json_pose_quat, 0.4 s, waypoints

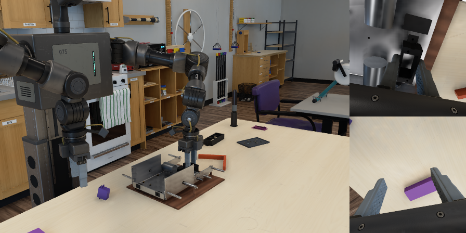R 432 -260 173, 0 1 -100, 94 -35 0, 73. L 497 242 51, 0 -1 -100, 7 100 -1, 27. Base. Camera 1217 -822 602, -58 77 -26, 80 60 -2
{"right": {"position": [0.432, -0.260, 0.173], "rotation": [0.001, -0.822, -0.570, -0.002], "gripper": 0.073}, "left": {"position": [0.497, 0.242, 0.051], "rotation": [0.000, -0.035, -0.999, 0.003], "gripper": 0.027}, "base": [0.000, 0.000, 0.000]}

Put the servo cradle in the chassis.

{"right": {"position": [0.431, -0.260, 0.173]}, "left": {"position": [0.498, 0.244, 0.043], "rotation": [0.001, -0.035, -0.999, -0.001], "gripper": 0.001}}
